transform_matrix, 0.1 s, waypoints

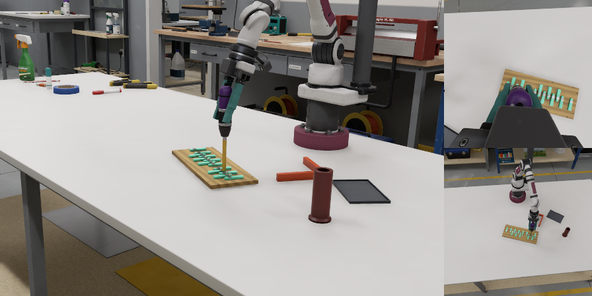R 480 68 922, 34 -6 -94, -17 -99 0, 32. Camera 1346 1030 1213, -64 -71 -27, -75 66 2
matrix: 0.925 -0.167 0.341 0.480 -0.156 -0.986 -0.059 0.068 0.347 0.002 -0.938 0.922; gripper: 0.032

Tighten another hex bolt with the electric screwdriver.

matrix: 0.925 -0.169 0.340 0.480 -0.154 -0.985 -0.072 0.067 0.347 0.014 -0.938 0.917; gripper: 0.026
